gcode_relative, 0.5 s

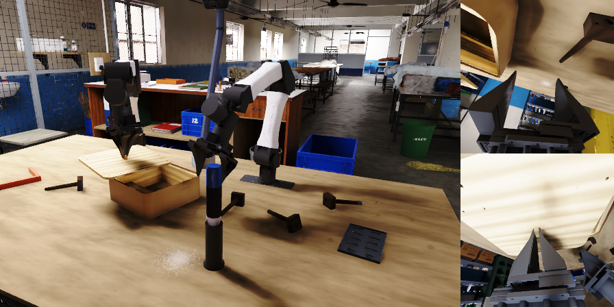R 393 -70 912, 11 23 -97, -92 40 -1, 7. L 343 204 865, 52 -18 -83, 8 98 -16, 75. Camera 1135 604 1220, -88 -37 -30, -39 92 2

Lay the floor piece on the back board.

T1 G91 G1 X-44.6 Y68.8 Z-13.5 A1.6 B-0.4 C4.5 S0.0
